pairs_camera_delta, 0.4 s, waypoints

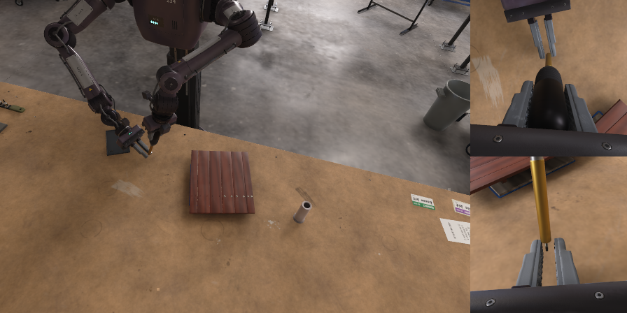R -375 -12 1243, 69 72 14, -53 62 -58, 13. L -302 -83 1104, -38 44 81, 72 -41 56, 33. Base. Camera 1038, 12 -63 -77

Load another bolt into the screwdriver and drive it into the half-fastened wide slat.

R: position x=-9 y=-12 z=-5 rotation rx=+0.5 ry=+0.4 rz=+0.1 | L: position x=+11 y=-4 z=-13 rotation rx=+0.8 ry=-1.1 rz=-2.6 grip=-33 | base forward=+0 left=+0 turn_left=+0.0
